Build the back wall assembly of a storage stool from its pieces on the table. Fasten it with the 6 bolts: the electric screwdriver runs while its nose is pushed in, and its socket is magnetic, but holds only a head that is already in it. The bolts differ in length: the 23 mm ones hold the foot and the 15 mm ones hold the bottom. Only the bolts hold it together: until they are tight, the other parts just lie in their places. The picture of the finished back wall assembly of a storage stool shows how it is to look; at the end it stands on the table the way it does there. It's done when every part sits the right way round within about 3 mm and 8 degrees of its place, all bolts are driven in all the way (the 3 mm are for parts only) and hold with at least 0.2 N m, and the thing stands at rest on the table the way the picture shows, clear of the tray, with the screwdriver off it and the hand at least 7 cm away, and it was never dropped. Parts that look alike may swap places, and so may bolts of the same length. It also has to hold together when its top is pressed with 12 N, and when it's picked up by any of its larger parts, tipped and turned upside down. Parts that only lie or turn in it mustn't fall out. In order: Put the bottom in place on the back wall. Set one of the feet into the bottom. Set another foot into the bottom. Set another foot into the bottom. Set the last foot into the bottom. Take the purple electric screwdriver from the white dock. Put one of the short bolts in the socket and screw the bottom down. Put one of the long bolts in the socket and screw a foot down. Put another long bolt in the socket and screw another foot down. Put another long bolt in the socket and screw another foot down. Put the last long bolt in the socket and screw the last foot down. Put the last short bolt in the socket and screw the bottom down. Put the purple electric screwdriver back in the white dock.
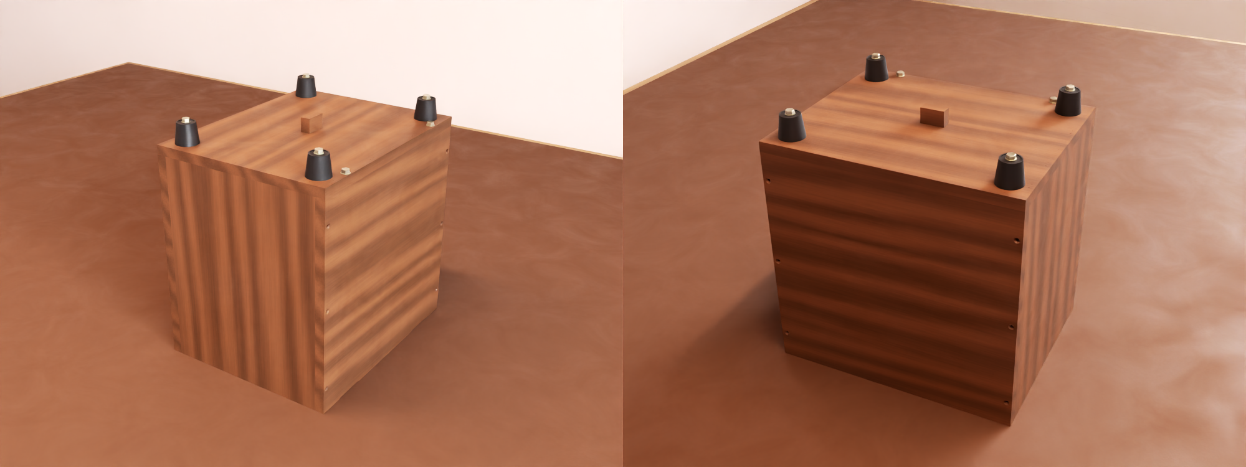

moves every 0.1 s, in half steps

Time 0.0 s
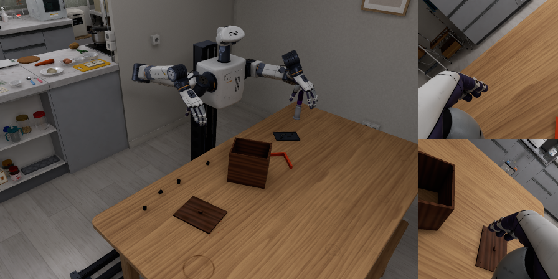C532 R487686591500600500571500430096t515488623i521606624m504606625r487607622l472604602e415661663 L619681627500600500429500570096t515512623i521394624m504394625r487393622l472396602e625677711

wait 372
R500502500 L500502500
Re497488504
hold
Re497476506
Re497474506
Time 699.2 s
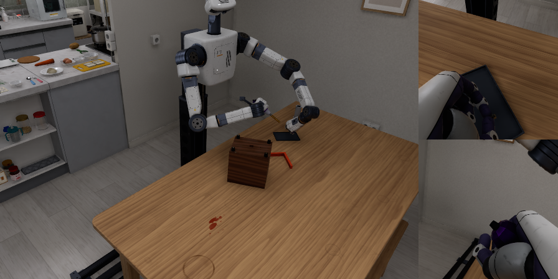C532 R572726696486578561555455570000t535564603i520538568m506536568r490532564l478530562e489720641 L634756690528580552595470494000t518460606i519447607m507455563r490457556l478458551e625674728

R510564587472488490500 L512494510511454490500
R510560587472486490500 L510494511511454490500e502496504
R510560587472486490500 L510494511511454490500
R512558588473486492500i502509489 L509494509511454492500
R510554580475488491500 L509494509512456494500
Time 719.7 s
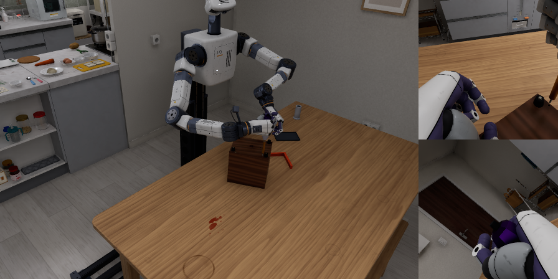C532 R576675579563495578577488437000t535564603i520537568m505536568r491532564l478530562e465697608 L578709594475587457415501552005t518467607i518439608m506456574r490459566l478461559e611664700

hold
hold
Rm500509489
hold
hold
Rl500509484
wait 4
Rm500510490
Ri500509489
hold
hold
R499502503
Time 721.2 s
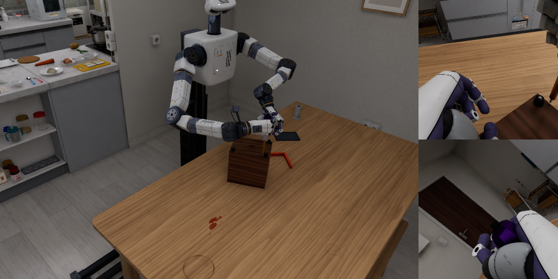C532 R576675579563495578577488437000t535564603i520537568m506536568r491532564l478530562e465697608 L578709594475587457415501552005t518467607i518439608m506456574r490459566l478461559e611664700

R499506503i501509489l501509484
R499506503
R499504503498500501500
R501502502
R501504502
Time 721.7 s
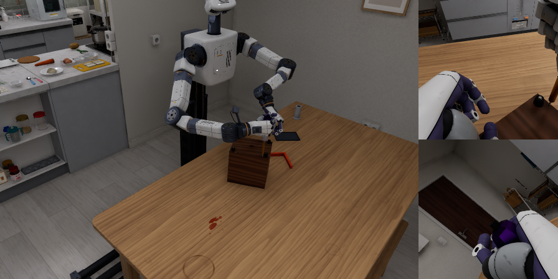C532 R576677580563495578577488437000t535564603i520537568m506536568r491532564l479530562e465697609 L578709594475587457415501552005t518467607i518439608m506456574r490459566l478461559e611664700

hold
R500504500
R500502500r498512488l500509484
R500502500
R501502502
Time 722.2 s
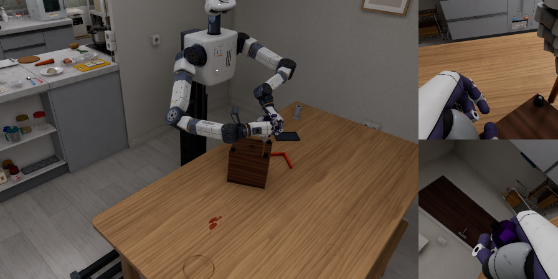C532 R576678579563495578577488437000t535564603i520537568m506536568r491532564l479530562e465698609 L578709594475587457415501552005t518467607i518439608m506456574r490459566l478461559e611664700

R501502502
R500502500
R500504500l500509485
hold
R500502500i502509489
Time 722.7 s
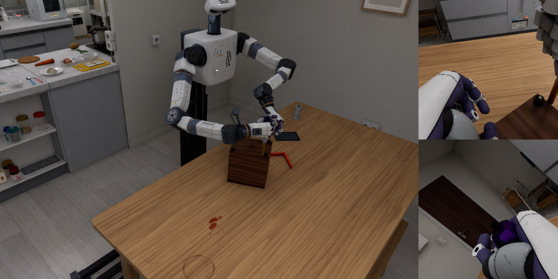C532 R576679579563495578577488437000t535564603i520537568m506536568r491532564l479530562e465698610 L578709594475587457415501552005t518467607i518439608m506456574r490459566l478461559e611664700

Rr499512488
R501502502
R499502503
hold
R498502501
Ri501509489
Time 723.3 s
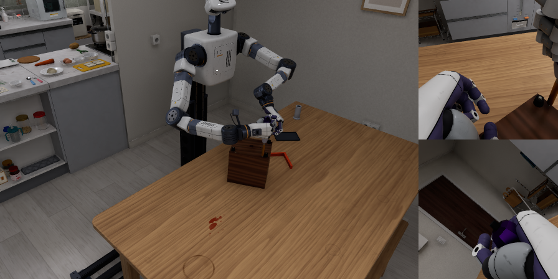C532 R576680579563496578577488437000t535564603i520537568m506536568r491532564l479530562e465698610 L578709594475587457415501552005t518467607i518439608m506456574r490459566l478461559e611664700

R500504500
hold
R500498500
hold
hold
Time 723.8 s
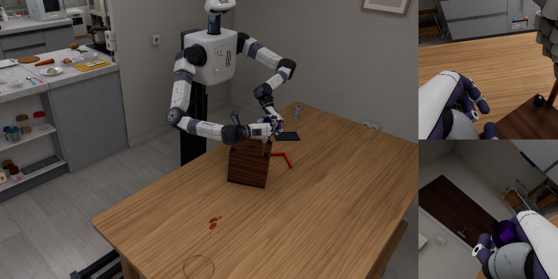C532 R576680580563496578577488437000t535564603i520537568m506536568r491532564l479530562e465698610 L578709594475587457415501552005t518467607i518439608m506456574r490459566l478461559e611664700

Rl499509485
hold
Ri500510489
hold
hold
hold
hold
Rl500509485
Ri501509489
hold
hold
hold
hold
hold
Rl500509484
Ri502509489
hold
hold
hold
hold
Rm499510490
hold
Ri501510490
Rl501509484
hold
hold
Ri501509489
hold
hold
hold
Rm500509489l500509485
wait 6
R498504501
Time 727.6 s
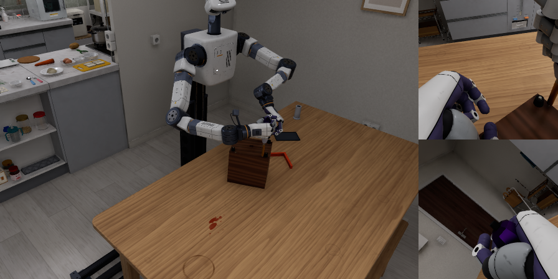C532 R576680579563495578577488437000t535564603i520538568m505536568r491532564l479530562e465699610 L578709594475587457415501552005t518467607i518439608m506456574r490459566l478461559e611664700

R498508501i500509489m500510490
R500512500
R500514500
Rl499509485
Ri501509489
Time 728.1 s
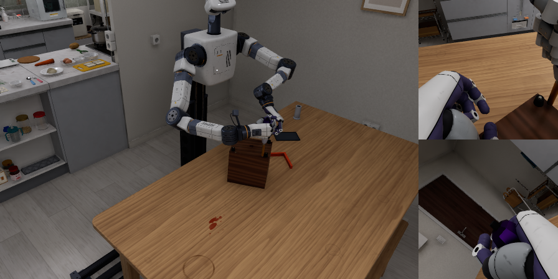C532 R576681580563496578577487437000t535564603i520538568m505536568r491532564l478530562e465699610 L578709594475587457415501552005t518467607i518439608m506456574r490459566l478461559e611664700

R501510497501500502500
hold
hold
hold
hold
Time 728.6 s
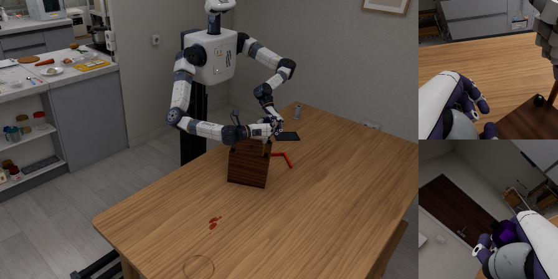C532 R576681580563497578577488437000t535564603i520538568m506536568r491532564l478530562e465699610 L578709594475587457415501552005t518467607i518439608m506456574r490459566l478461559e611664700

hold
Rl500509484
R498510496e526530525
R498512496
hold
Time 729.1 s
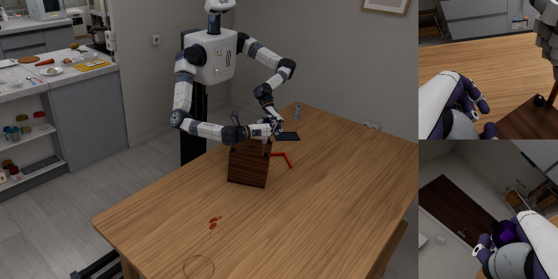C532 R576681580563496578577488437000t535564603i520538568m506536568r491532564l479530562e469702613 L578709594475587457415501552005t518467607i518439608m506456574r490459566l478461559e611664700

R501510497
hold
R501512497
hold
hold
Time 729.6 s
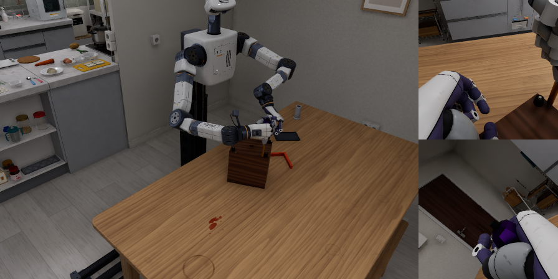C532 R576681580563497578577488437000t535564603i520538568m506536568r491532564l479530562e469702613 L578709594475587457415501552005t518467607i518439608m506456574r490459566l478461559e611664700

hold
R498512496
hold
Ri502509489l500509484
hold
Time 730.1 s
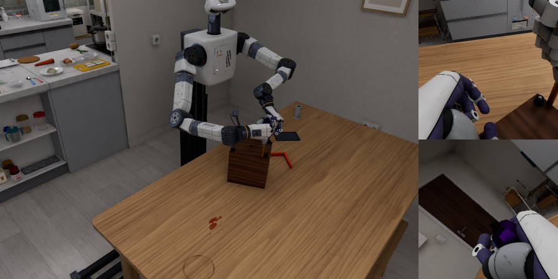C532 R576681580563497578577488437000t535564603i520537568m506536568r491532564l479530562e469702613 L578709594475586457415501552005t518467607i518439608m506456574r490459566l478461559e611664700

Rr498512488
R501512497i501509489
hold
hold
hold
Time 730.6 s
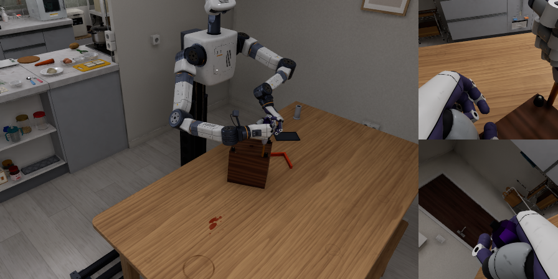C532 R576681580563497578577488437000t535564603i520537568m506536568r491532564l479530562e469702613 L578709594475587457415501552005t518467607i518439608m506456574r490459566l478461559e611664700

R498512496
hold
hold
hold
R501512497i500509489
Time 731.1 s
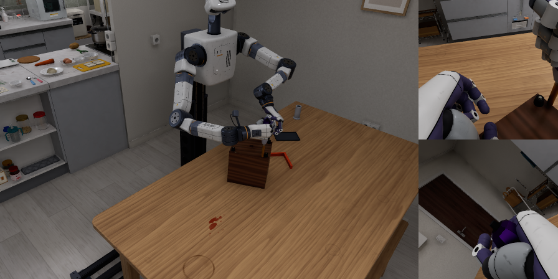C532 R576682580563497578577487437000t535564603i520537568m506536568r491532564l479530562e469703613 L578709594475586457415501552005t518467607i518439608m506456574r490459566l478461559e611664700

hold
hold
R500512496
hold
hold
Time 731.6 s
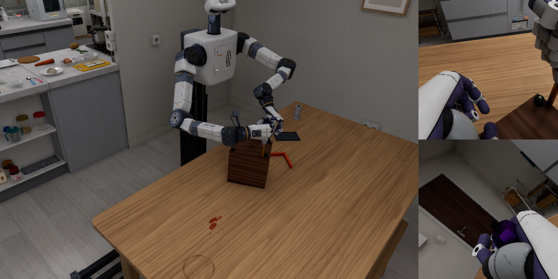C532 R576682580563497578577488437000t535564603i520537568m506536568r491532564l479530562e469703613 L578709594475586457415501552005t518467607i518439608m506456574r490459566l478461559e611664700

Ri501509489
hold
R499512498
hold
hold
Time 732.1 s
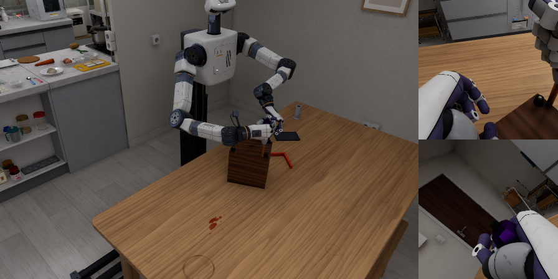C532 R576682580563497578577487437000t535564603i520537568m506536568r491532564l479530562e469703613 L578709594475587457415501552005t518467607i518439608m506456574r490459566l478461559e611664700

R500512496
hold
hold
L505500504500504500500
L509500513500508500500
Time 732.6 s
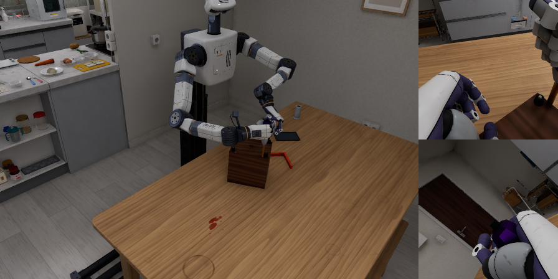C532 R576682580563497578577488437000t535564603i520537568m506536568r491532564l479530562e469703613 L578709595474586457415501553005t518467607i518439608m506456574r490459566l478461559e612664701

R499512498m499509489 L520498530500516500500
L530496545500524500500
R501512497r499512487 L543496561500534500500e562484580
R501512497l501509484 L552496574501542502500
L559494582501548502500
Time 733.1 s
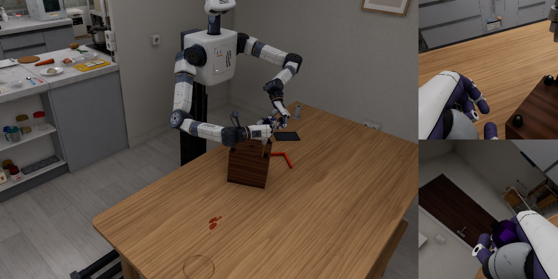C532 R576682580563497578577488437000t535564603i520537568m505536568r491532564l479530562e469703613 L587708610464587465432501573005t518467607i518439608m506456574r490459566l478461559e624661716

L561492586501550502500e555458609
Rr499512488 L561490590500550500500
Rm500510490l500509484 L561490590501550502500
L560492593501546502500
R500512496 L560492593500540504500
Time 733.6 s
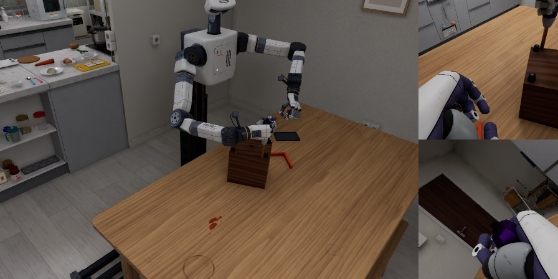C532 R576682580563497578577487437000t535564603i520537568m505536568r491532564l479530562e469703614 L600706631454587482464500593005t518467607i518439608m506456574r490459566l478461559e634652742

L558494594499530507500
L559492591498522510500
Rr498512488 L560494593498514513500
R499512498 L558496594497506515500
L557496596498502517500e487510592
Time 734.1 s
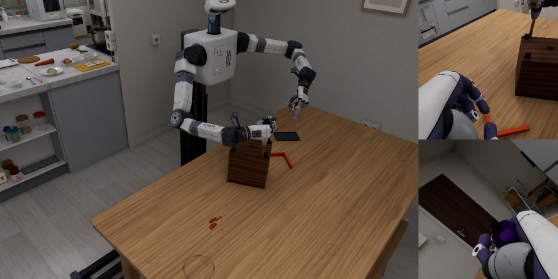C532 R576682580563497578577488437000t535564603i520537568m505536568r491532564l479530562e469703614 L615704657443581488480501598005t518467607i518439608m506456574r490459566l478461559e634656766

L556494599498502517500
L557492596498500514500
L557494592498500514500
L551494580498500514500
R500512496 L543496565498502513500
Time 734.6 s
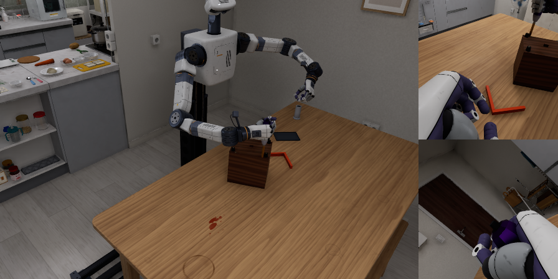C532 R576682580563497578577487438000t535564603i520537568m505536568r491532564l479530562e469703614 L627702678434574486480500598005t518467607i518439608m506456574r490459566l478461559e629657786

Rl499509485 L530496545499502507500
L520498530500500504500
L509498513500500504500
L505502504
hold
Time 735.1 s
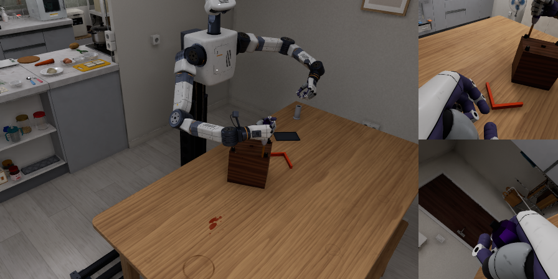C532 R576682580563497578577487437000t535564603i520537568m505536568r491532564l478530562e469703613 L632701686431571485480501598005t518467607i518439608m506456574r490459566l478461559e628657790

Rl500509485
hold
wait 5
R496508497502500499500
R495504498501500497500 L501500497
R489504501499500494500
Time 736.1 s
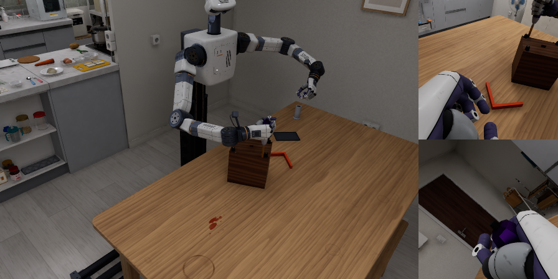C532 R575682580563496578577487438000t535564603i520537568m505536568r491532564l478530562e469703614 L632701686431571486480501598005t518467607i518439608m506456574r490459566l478461559e628657790

R486504503497500490500
R481506507495500487500
R478506509494500485500
R473506509493500483500
R473506509493500483500
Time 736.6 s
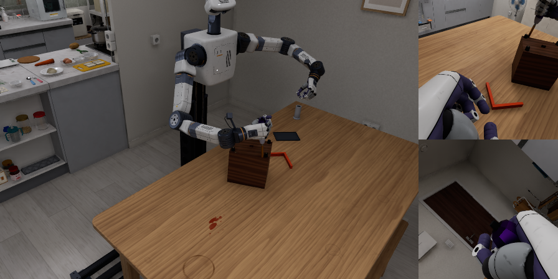C532 R571681582562493578575475439000t535564603i520537568m505536568r491532564l478530562e468707618 L632701686431571486480500598005t518467607i518439608m506456574r490459566l478461559e628657790

R472508510493500483500i501510490
R472510510493500483500
R472512510493500481500
R473512509493500481500
R472512508493502483500e499516521
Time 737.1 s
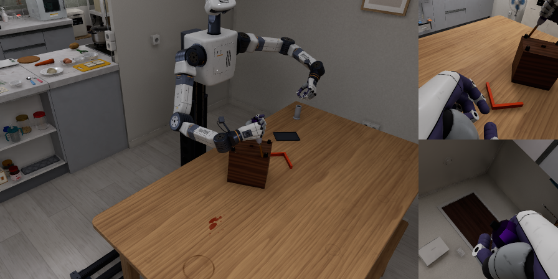C532 R564682585560489579570459441000t535564603i520538568m505536568r491532564l478530562e468712623 L632701686431571486480500598005t518467607i518439608m506456574r490459566l478461559e628657790

R474512507493502483500
R477512508493500483500
R479512507495500487500
R484510504496500488500
R488508504495500491500
